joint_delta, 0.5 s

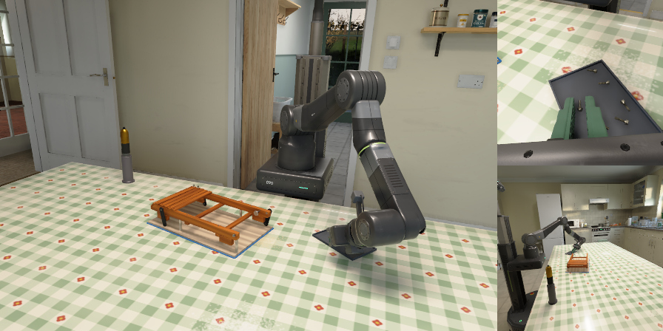R joints -34 75 52 2 107 2, 489 216 18, -70 -42 -58, -52 85 0, 13. Torso joints 432. Base. Camera 1383 274 504, -90 -32 -31, -34 94 3

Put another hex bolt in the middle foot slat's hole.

R500499502500494501487 B500500500
